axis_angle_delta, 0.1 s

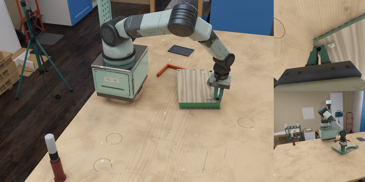R 483 33 814, -1 1 -100, -100 0 1, 14. Camera 557 -1236 1749, -30 76 -58, 94 34 -5

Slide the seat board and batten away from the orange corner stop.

position: 0.4 -0.2 0.0; rotation: -0.19 -0.96 -0.21 0.7; gripper: 0.0
